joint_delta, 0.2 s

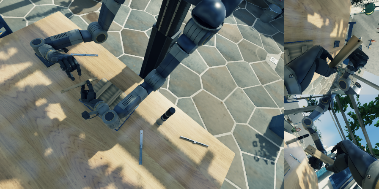R joints 18 36 0 53 98 -112 -118, 507 -115 270, 23 88 -41, -43 47 77, 30, tips 15 16 124, 15 78 126, 6 44 74, -10 40 66, -21 39 60. L joints -10 38 8 49 67 -95 44, 499 -65 234, -54 -82 19, -45 47 76, 13, tips 14 -25 124, 16 -63 125, 6 -45 62, -11 -43 56, -22 -42 51. Torso joints 659. Base. Camera 661 291 907, -42 -15 -89, -63 76 17

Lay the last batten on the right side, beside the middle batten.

R478497497492497523485501t500500500i500500499m500500500r500500499l500500500 L500500500500500500500487t502481495i502517494m500501501r500500500l501501500 B500500500
